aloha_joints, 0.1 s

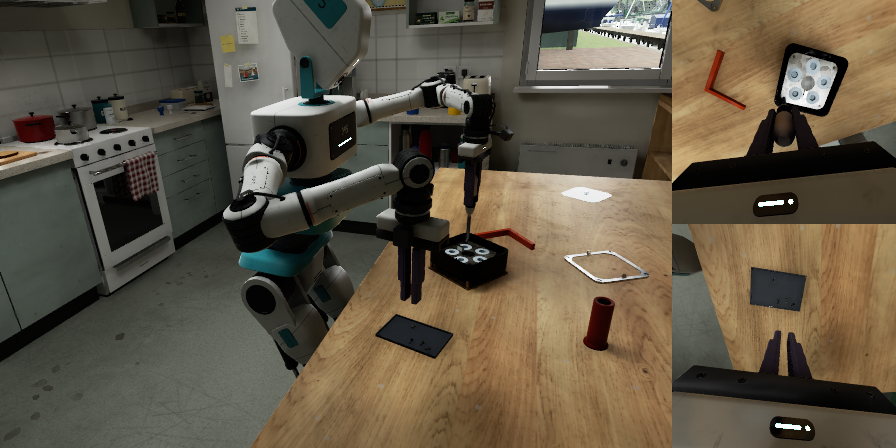R joints 64 70 -52 105 -95 105 -43, 421 -392 162, 0 0 -100, 96 -26 0, 12. L joints 104 27 -97 90 103 -90 47, 481 110 191, -1 0 -100, -26 -97 0, 29. Torso joints 321. Base. Camera 588 -1168 650, -35 85 -39, 93 36 -5
[1.808, 0.475, -1.699, 1.573, 1.791, -1.563, 0.818, 0.23, 1.115, 1.218, -0.902, 1.830, -1.658, 1.839, -0.756, 0.10, 0.321, 0.000, 0.000, 0.000]

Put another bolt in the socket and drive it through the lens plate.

[1.804, 0.479, -1.703, 1.581, 1.781, -1.552, 0.822, 0.00, 1.116, 1.215, -0.902, 1.827, -1.659, 1.840, -0.757, 0.10, 0.320, 0.000, 0.000, 0.000]
